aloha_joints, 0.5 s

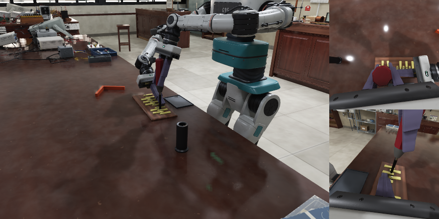R joints 64 27 -91 69 -48 44 -83, 502 38 34, -5 82 -57, 100 6 0, 0. L joints 89 24 -92 96 -111 83 -101, 537 75 150, 34 3 -94, 9 -100 0, 33. Torso joints 351. Base. Camera 973 1037 489, -40 -82 -40, -90 44 0
[1.548, 0.414, -1.613, 1.680, -1.935, 1.452, -1.758, 0.26, 1.119, 0.463, -1.595, 1.211, -0.840, 0.770, -1.445, 0.00, 0.351, 0.000, 0.000, 0.000]

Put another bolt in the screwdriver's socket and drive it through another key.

[1.541, 0.412, -1.618, 1.675, -1.940, 1.445, -1.758, 0.00, 1.119, 0.461, -1.597, 1.207, -0.842, 0.771, -1.444, 0.00, 0.351, 0.000, 0.000, 0.000]
